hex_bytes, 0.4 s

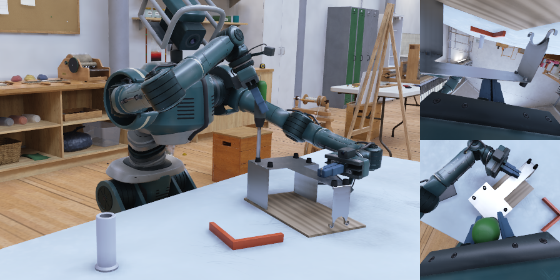R 153 189 1406, 47 88 -5, -9 -1 -100, 32. L 300 334 1260, -77 6 -64, 64 0 -77, 2. Base. Camera 465, 0 20 98, 100 -2 0

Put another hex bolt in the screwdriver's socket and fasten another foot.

7FA8067FA800800800FFF800800800800800800FFF800800800
